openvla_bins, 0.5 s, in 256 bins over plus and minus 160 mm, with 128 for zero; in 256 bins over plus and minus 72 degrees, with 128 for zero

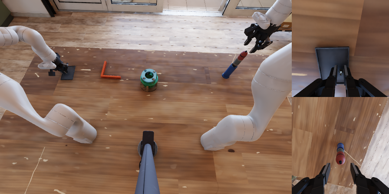R 537 -264 739, 0 45 89, -21 -87 44, 50. L -546 -174 956, 0 36 93, -100 2 -1, 15. Camera 806, 0 -45 -89

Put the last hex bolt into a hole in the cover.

128 128 128 128 128 128 149 128 129 130 128 128 128 1
